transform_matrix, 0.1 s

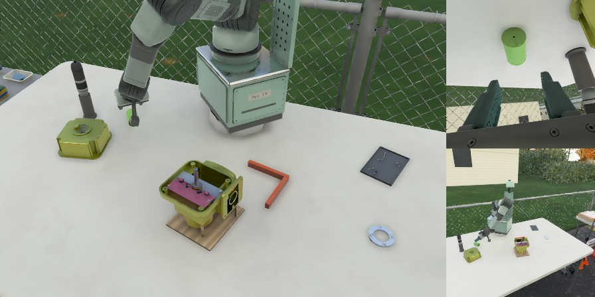R 340 -121 94, -2 -71 -70, 100 -3 0, 56. Camera 514 995 810, -32 -69 -65, -91 42 0
matrix: 0.022 1.000 -0.021 0.340 0.699 -0.030 -0.715 -0.121 -0.715 0.001 -0.699 0.094; gripper: 0.056

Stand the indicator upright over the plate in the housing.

matrix: 0.079 0.993 -0.086 0.341 0.645 -0.117 -0.755 -0.131 -0.760 0.004 -0.650 0.066
